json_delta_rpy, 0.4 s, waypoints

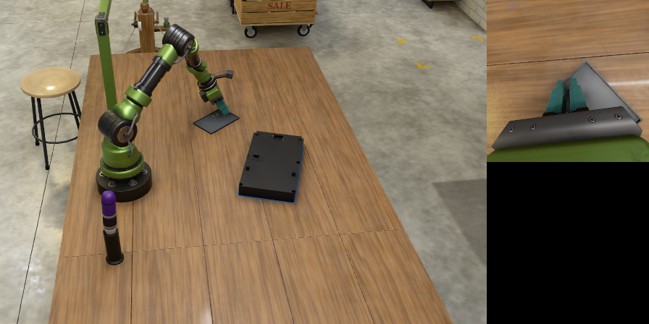R 358 376 780, 47 5 -88, 11 -99 0, 14. Camera 143 -1389 1902, 13 78 -61, 99 -14 3

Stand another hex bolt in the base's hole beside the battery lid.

{"arm": {"position": {"x": 0.0, "y": 0.0, "z": -1.0}, "rotation": {"roll": 0.1, "pitch": 0.0, "yaw": 0.0}, "grip": 0.00}}
